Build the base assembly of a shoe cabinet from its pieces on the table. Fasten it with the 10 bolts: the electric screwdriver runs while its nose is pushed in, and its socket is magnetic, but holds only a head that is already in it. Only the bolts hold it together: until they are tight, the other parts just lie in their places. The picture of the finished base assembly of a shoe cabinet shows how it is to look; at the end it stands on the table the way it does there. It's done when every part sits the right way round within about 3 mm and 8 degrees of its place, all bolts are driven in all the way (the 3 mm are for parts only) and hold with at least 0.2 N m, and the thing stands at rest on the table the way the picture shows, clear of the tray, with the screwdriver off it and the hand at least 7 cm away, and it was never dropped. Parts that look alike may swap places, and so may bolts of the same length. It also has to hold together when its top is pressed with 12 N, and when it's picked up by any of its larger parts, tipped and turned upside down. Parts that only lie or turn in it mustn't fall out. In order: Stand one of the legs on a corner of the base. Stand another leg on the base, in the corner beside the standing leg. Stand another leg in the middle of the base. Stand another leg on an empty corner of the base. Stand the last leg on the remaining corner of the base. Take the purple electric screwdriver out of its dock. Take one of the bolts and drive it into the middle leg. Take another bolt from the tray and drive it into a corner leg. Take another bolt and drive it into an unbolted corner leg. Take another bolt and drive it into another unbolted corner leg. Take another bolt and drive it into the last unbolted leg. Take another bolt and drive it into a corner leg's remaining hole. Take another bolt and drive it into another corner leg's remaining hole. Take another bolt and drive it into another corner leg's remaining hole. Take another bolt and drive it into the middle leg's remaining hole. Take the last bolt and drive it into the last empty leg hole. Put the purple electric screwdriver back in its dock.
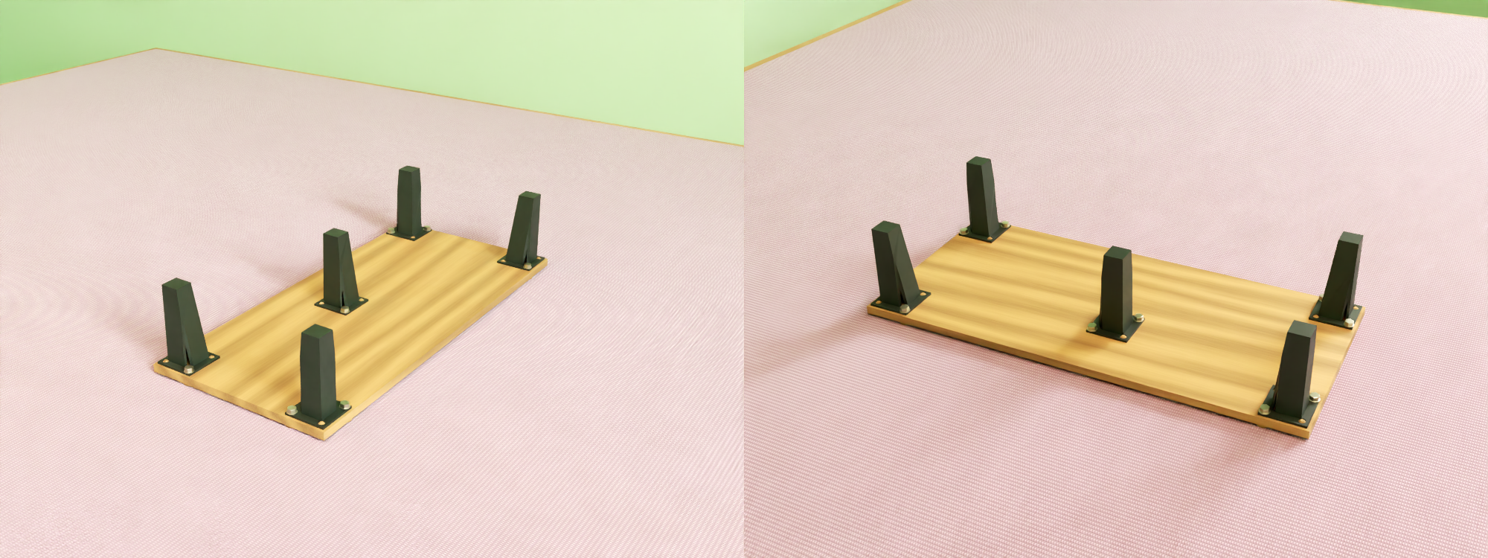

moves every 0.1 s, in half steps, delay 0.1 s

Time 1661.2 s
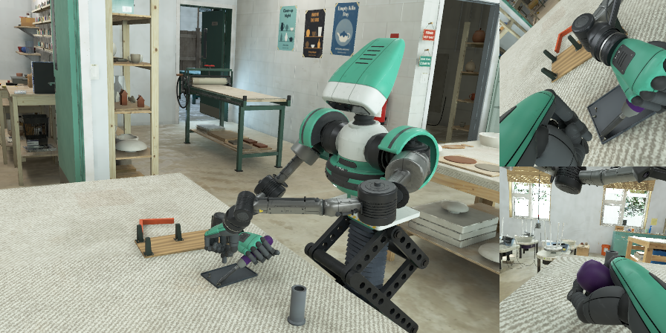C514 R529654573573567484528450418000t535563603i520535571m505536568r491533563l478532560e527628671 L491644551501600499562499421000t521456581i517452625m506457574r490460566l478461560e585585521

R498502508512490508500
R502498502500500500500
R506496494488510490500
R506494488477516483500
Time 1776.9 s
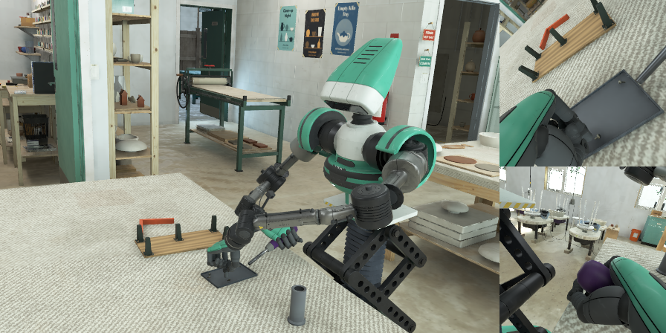C514 R549657607560580502551464422000t535563603i519535571m506536568r491533563l478531559e530626703 L492659560500600499562499421000t521456581i518452624m506457574r490460566l478461560e584588525

Rl500511489 L495436462
L495444464
L497460474
L498476486
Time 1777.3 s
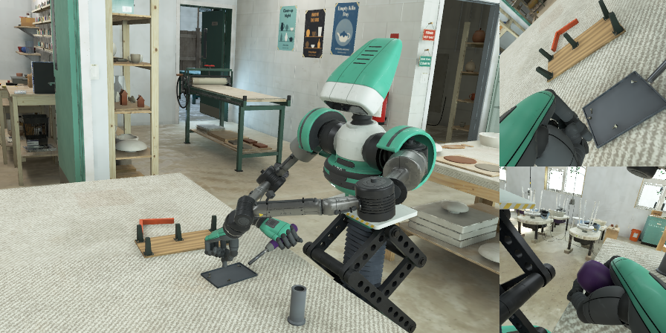C514 R549657607560580502551464422000t535563603i519535571m506536568r491533563l478532559e530627703 L491646552500600499562499421000t521456581i518452624m506457574r490460566l478461560e585582522

L500490494
hold
hold
hold
Ri502510484
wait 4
Rr498512493
hold
hold
hold
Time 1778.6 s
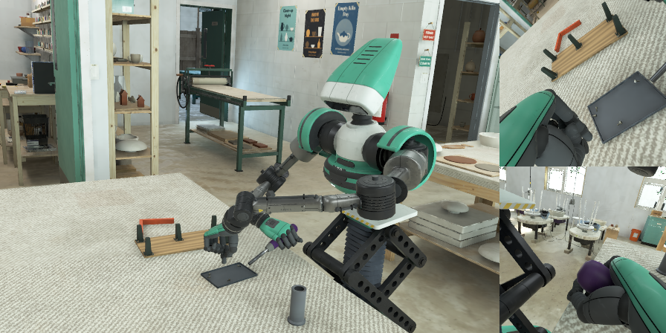C514 R549657607560580502551464422000t535563603i520535571m506536568r490533563l478532560e530627703 L490644551501600499562499421000t521456581i518452624m506457574r490460566l478461560e585582522

Rl500511489
hold
Rr499511492
hold
hold
hold
hold
hold
hold
Rl499510490
hold
hold
Ri502510483
Rm501509488
Rl500510489
hold
hold
hold
Rr499511492
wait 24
Ri502510484
hold
hold
hold
hold
hold
hold
hold
hold
hold
hold
R498494496500502500500l500510488
R491488484500504496500
R481480467500506488500
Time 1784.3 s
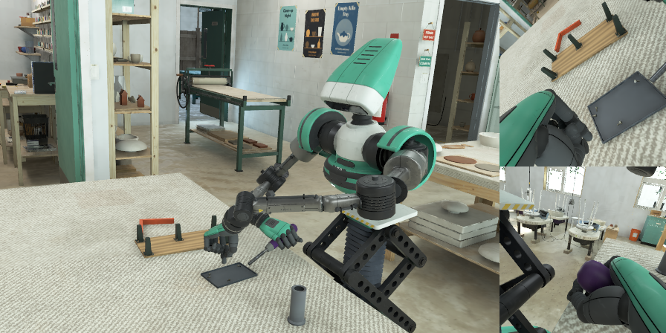C514 R549656607561580502550464421000t535563603i520535571m505536568r491533563l478532559e530627703 L490644551501600499562499421000t521456581i518452624m506457574r490460566l478461560e585582522

R470470447501508480500m501509489
R464462433501510476500i501510484
R464456429501512472500
R466458431499512472500l500511489
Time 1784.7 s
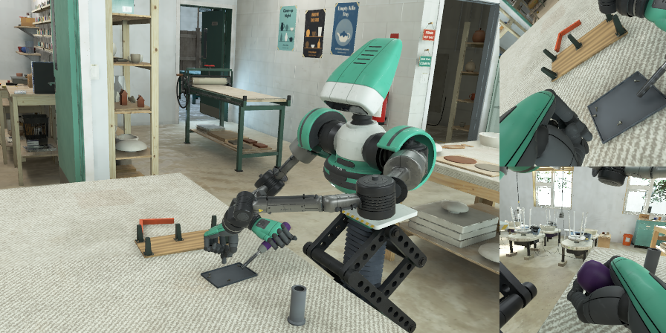C514 R542649593574567498536457418000t535563603i519535571m505536568r491533563l478531559e527629689 L490644551501600499562499421000t521456581i518452624m506457574r490460566l478461560e585582522

R468464439499512476500
R472480453499510482500
R479502473
R486516488
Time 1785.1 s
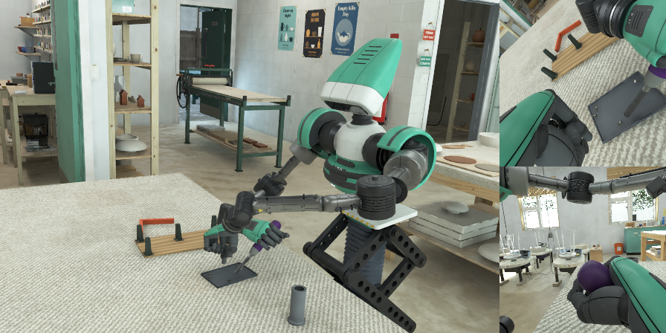C514 R536644583583555493525452416000t535563603i519535571m505536568r491533563l478532559e527629679 L490644551501600499562499421000t521456581i518452624m506457574r490460566l478461560e585582522

R492514496
R496508498
hold
Ri502510484
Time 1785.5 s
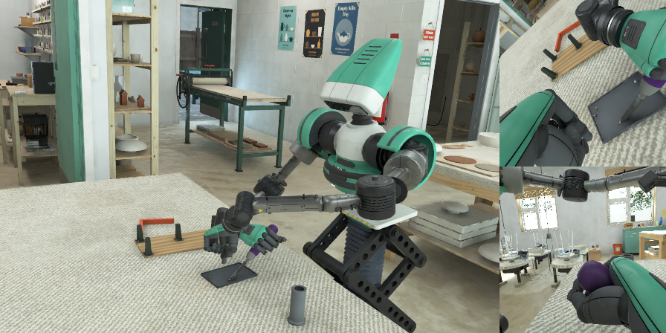C514 R535646582583556492525452416000t535563603i519535571m505536568r491533563l478532559e527629678 L490644551501600499562499421000t521456581i518452624m506457574r490460566l478461560e585582522

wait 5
R500500500l500511490 L500498500
R500502500
R502502500
hold
hold
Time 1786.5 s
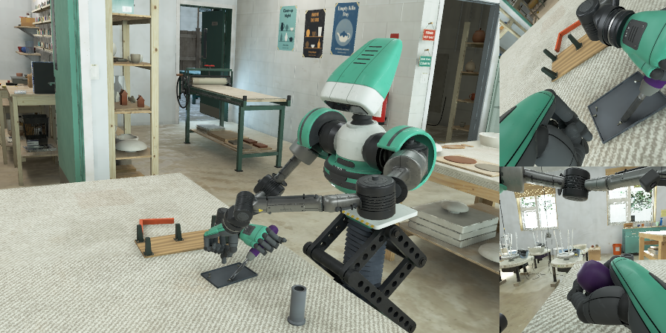C514 R535647582582557492525452416000t535563603i520535571m505536568r491533563l478532560e527629678 L490644551501600499562499421000t521456581i518452624m506457574r490460566l478461560e585582522

hold
hold
Rl499510489
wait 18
Ri502510483l500510489
hold
hold
hold
hold
hold
hold
hold
hold
hold
hold
hold
Rm502509489
hold
hold
hold
hold
hold
Rm501509489
hold
hold
hold
hold
hold
Rr499512493
hold
hold
hold
hold
Rr499511492
hold
hold
hold
hold
Ri502510484
hold
R502494496500502498500
R502490494500504498500
R500490494
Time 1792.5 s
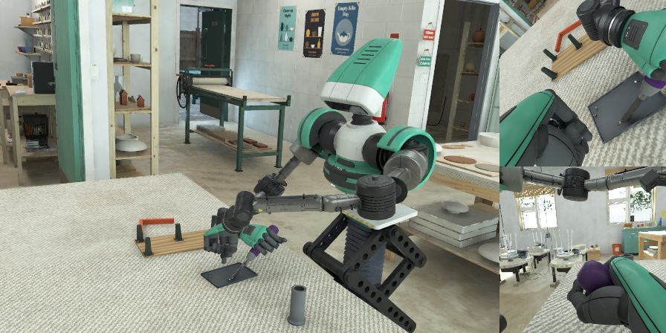C514 R535646581583556491524452416000t535563603i520535571m506536568r491533563l478532560e527630678 L490644551501600499562499421000t521456581i518452624m506457574r490460566l478461560e585582522

R498490496
R496494498
R496496498
R496498496
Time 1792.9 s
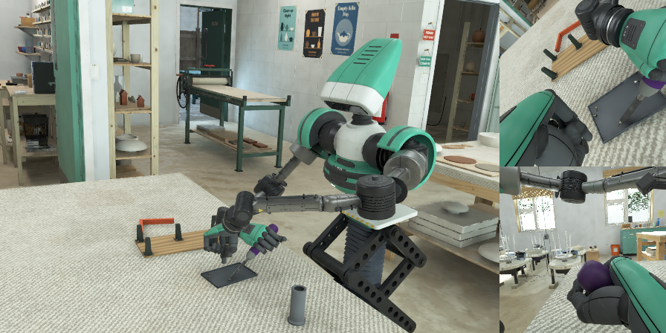C514 R535646581583555491523452416000t535563603i520535571m506536568r491533563l478532560e527629678 L490644551501600499562499421000t521456581i518452624m506457574r490460566l478461560e585582522

R496498496500500502500
R496502498
R496504498
R494504498
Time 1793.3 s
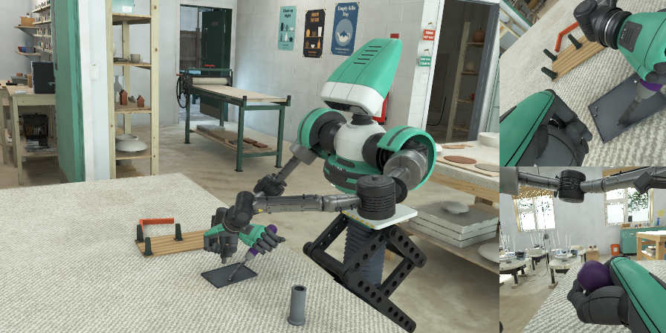C514 R534646580583555491523452415000t535563603i520535571m506536568r491533563l478532560e526629676 L490644551501600499562499421000t521456581i518452624m506457574r490460566l478461560e585582522

R494502498
R494502496r498511492
R492502492
R486500488
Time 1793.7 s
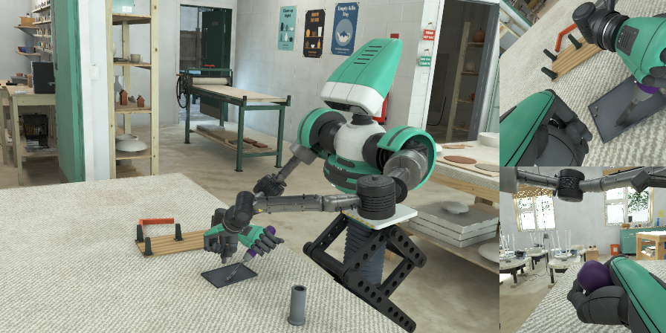C514 R533647579582556491523452416000t535563603i520535571m506536568r491533563l478532560e526629675 L490644551501600499562499421000t521456581i518452624m506457574r490460566l478461560e585582522

R479500485
R475500483
R479502485500500502500
R490508492498500506500
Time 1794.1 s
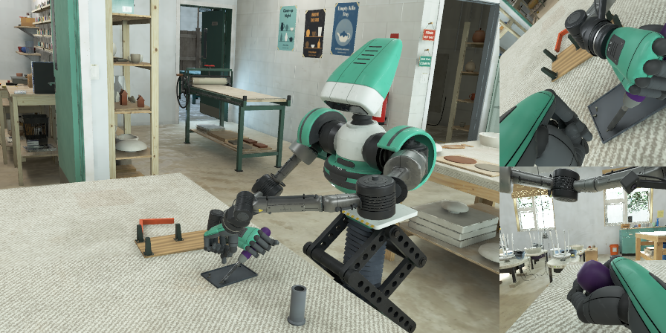C514 R528647576582556491524451416000t535563603i520535571m506536568r490533563l478532560e525627671 L490644551501600499562499421000t521456581i518452624m506457574r490460566l478461560e585582522

R500514500494500508500
R504518504492500510500r499511492
R504518504492500510500
R502518504492500510500m500509488e500500508
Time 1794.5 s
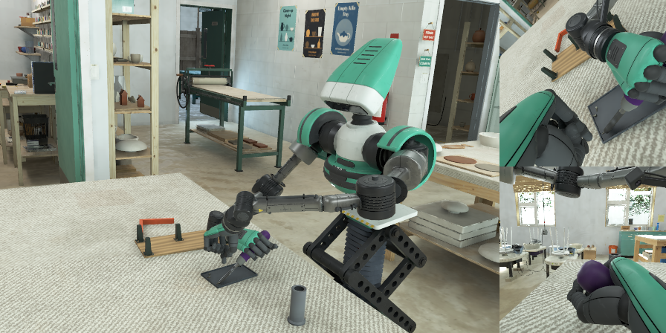C514 R528651576578562488527449418000t535563603i520535571m506536568r491533563l478532560e525627670 L490644551501600499562499421000t521456581i518452624m506457574r490460566l478461560e585582522

R500514502494500508500
R500506500
R500500498
R500498498
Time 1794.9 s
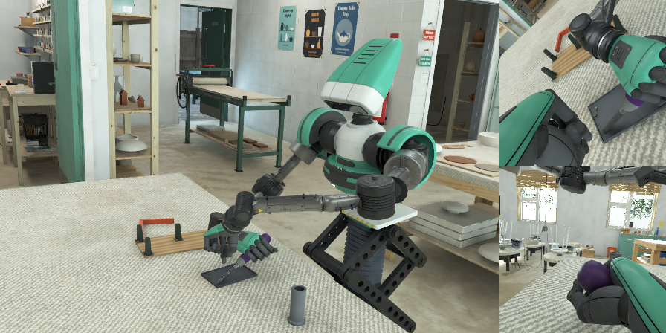C514 R528653576575564486529448420000t535563603i520535571m505536568r491533563l478532560e525627671 L490644551501600499562499421000t521456581i518452624m506457574r490460566l478461560e585582522

R498498498i501510483m501509489
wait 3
Rm502509489
hold
hold
Rl501511489
hold
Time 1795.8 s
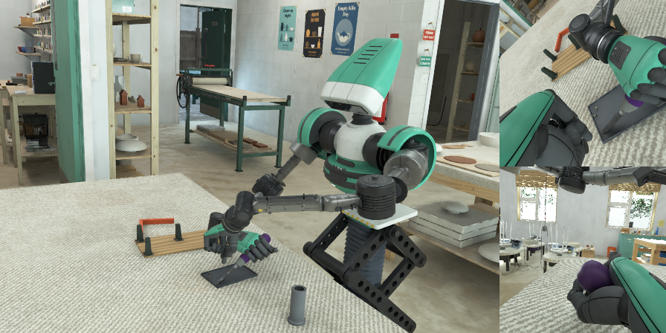C514 R528653576575564486529448420000t535563603i519535571m506536568r491533563l478532560e525627671 L490644551501600499562499421000t521456581i518452624m506457574r490460566l478461560e585582522

Ri502510484
hold
Rl500510489
hold
Rr499512492l499510489
R500500500502498500500
R498504506510492508500
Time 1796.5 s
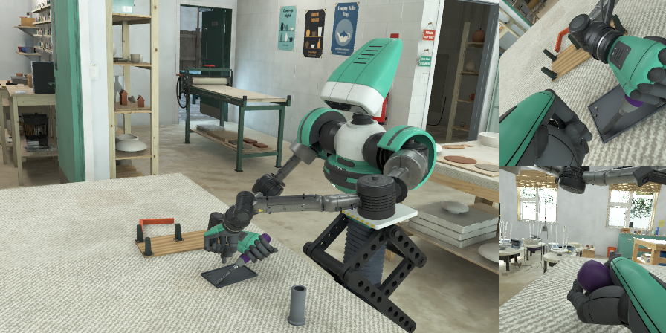C514 R528653576575564486529448420000t535563603i520535571m506536568r491533563l478532560e525627671 L490644551501600499562499421000t521456581i518452624m506457574r490460566l478461560e585582522

R496506510519486515500
R496504510514488514500
R498500502504496504500
R502496496490506492500
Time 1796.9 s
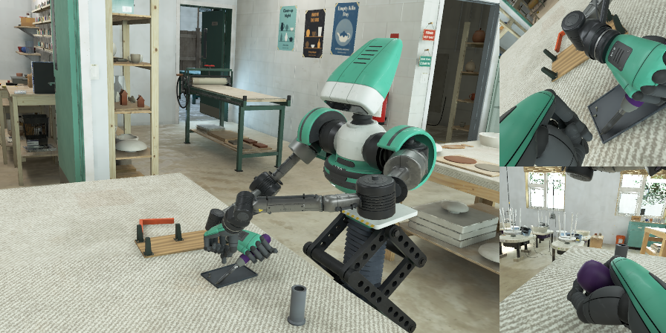C514 R527654578570571497539458418000t535563603i520535571m506536568r491533563l478532560e522624669 L490644551501600499562499421000t521456581i518452624m506457574r490460566l478461560e585582522

R504492490479514485500m501509488
R504490486475518481500
R504490486475518481500
R504494490484512489500
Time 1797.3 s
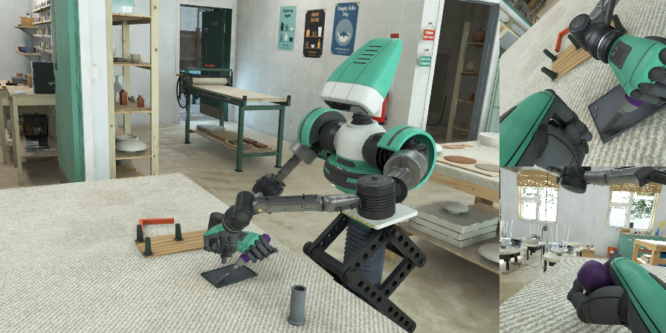C514 R528652575577561480525443422000t535563603i520535571m506536568r491533563l478532560e528629671 L490644551501600499562499421000t521456581i518452624m506457574r490460566l478461560e585582522

R502498498494504498500
R500502504508492508500
R498504510519486515500
R500502512516488513500
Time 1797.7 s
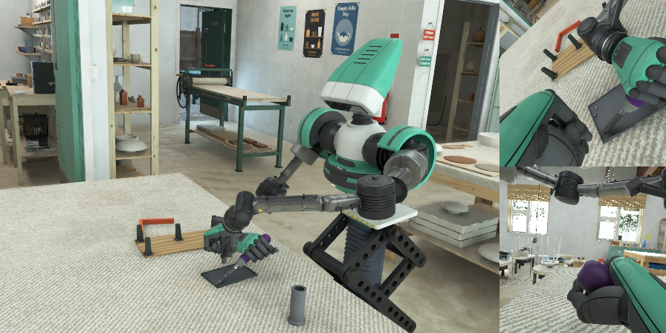C514 R528652574577559477523441423000t535563603i520535571m506536568r491533563l478532560e528629672 L490644551501600499562499421000t521456581i518452624m506457574r490460566l478461560e585582522

R506502512
R519500515496498508500
R529500523490500512500r499511492e507512544
R529500523488500514500
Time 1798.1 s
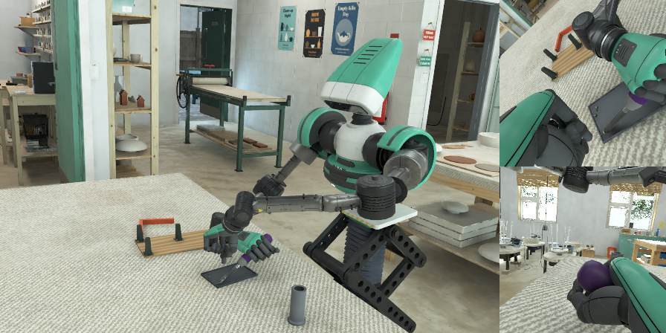C514 R530654577574566485531447421000t535563603i520535571m506536568r491533563l478532560e526628673 L490644551501600499562499421000t521456581i518452624m506457574r490460566l478461560e585582522

R523500519490500512500
R514498512
hold
hold
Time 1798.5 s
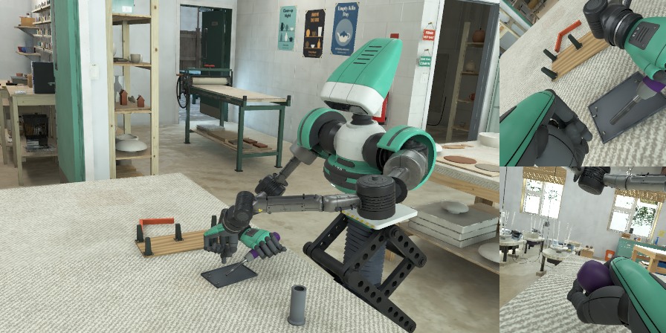C514 R534654581568570481535445424000t535563603i520535571m506536568r491533563l478532560e528630681 L490644551501600499562499421000t521456581i518452624m506457574r490460566l478461560e585582522

hold
R500498500
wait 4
R500498500500500504500
hold
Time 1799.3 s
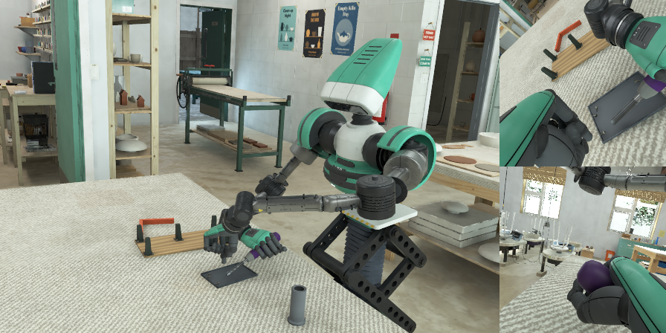C514 R534654581569570481535445424000t535563603i520535571m506536568r491533563l478532560e528630681 L490644551501600499562499421000t521456581i518452624m506457574r490460566l478461560e585582522

hold
hold
Rr498511492
hold
Rm500509489
hold
Ri502510483
Rm501509489
hold
hold
hold
Rr499512492
hold
hold
hold
Rm502509489
hold
hold
hold
hold
hold
hold
Rm501509489
hold
hold
hold
hold
hold
hold
hold
Rr499511492
hold
hold
hold
hold
Ri502510484
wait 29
Ri501510483
hold
Rm500509489
hold
hold
Rm501509489
hold
hold
hold
hold
Ri502510484
hold
hold
hold
Rm502509489r499512493
hold
hold
hold
hold
Rr499511492
hold
hold
R496492500504498498500
R492484496510496496500
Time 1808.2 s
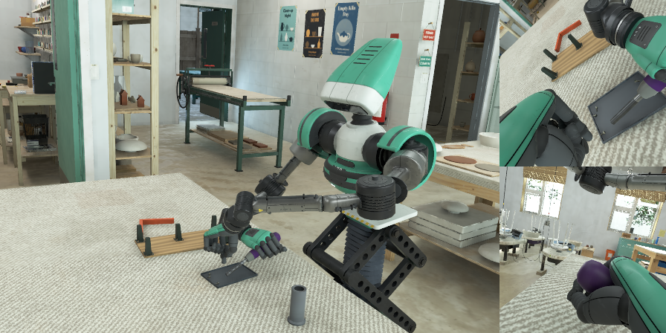C514 R534654581568571481535446424000t535563603i520535571m506536568r491533563l478532560e528630680 L490644551501600499562499421000t521456581i518452624m506457574r490460566l478461560e585582522

R484470493520494491500
R476460489532490487500
R474462487534490485500r498511492
R475472485528492489500
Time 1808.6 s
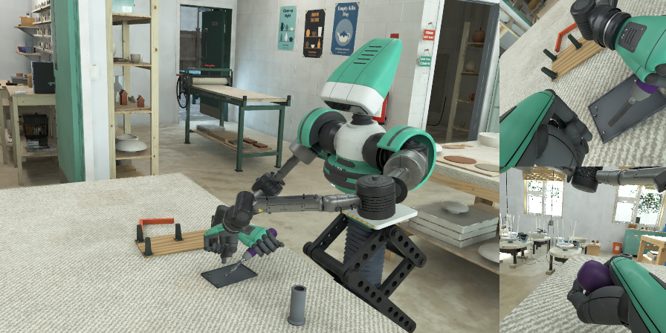C514 R531648580575566497535456417000t535563603i520535571m506536568r491533563l478532560e522625672 L490644551501600499562499421000t521456581i518452624m506457574r490460566l478461560e585582522

R482490489518494493500
R488504492m501509489
R492512496
R494510496
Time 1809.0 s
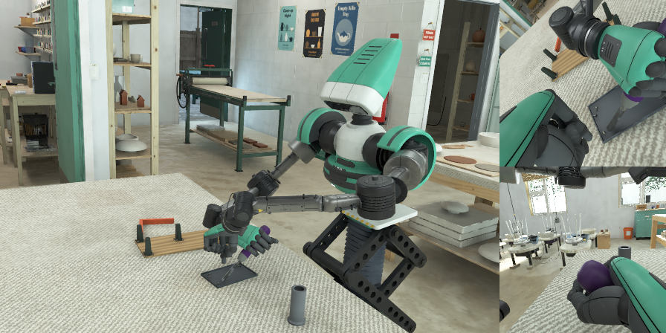C514 R527647578579562506536463414000t535563603i520535571m506536568r490533563l478532560e520622666 L490644551501600499562499421000t521456581i518452624m506457574r490460566l478461560e585582522

R496504498
hold
hold
Rr499511492
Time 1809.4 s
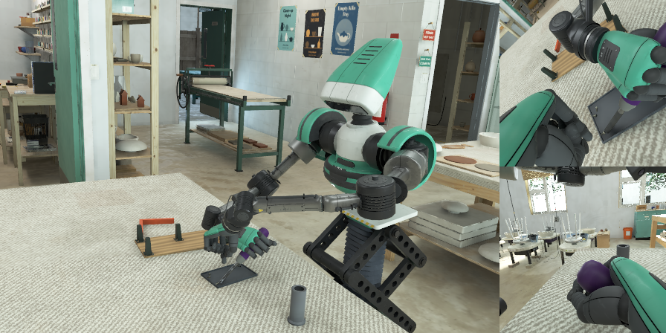C514 R527648578578563506536463414000t535563603i520535571m505536568r490533563l478532560e520622665 L490644551501600499562499421000t521456581i518452624m506457574r490460566l478461560e585582522

hold
hold
hold
hold
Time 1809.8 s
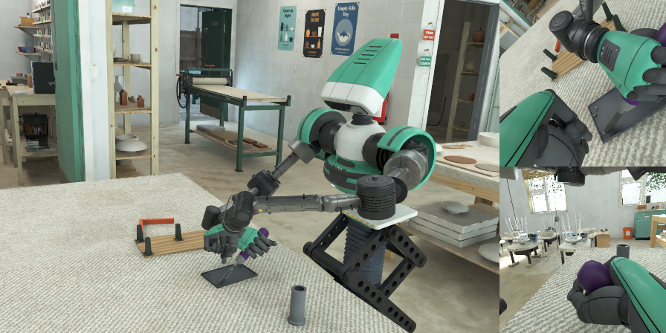C514 R527648578578563506536463414000t535563603i520535571m505536568r491533563l478532560e520622666 L490644551501600499562499421000t521456581i518452624m506457574r490460566l478461560e585582522

hold
hold
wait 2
Ri502510483m501509488
hold
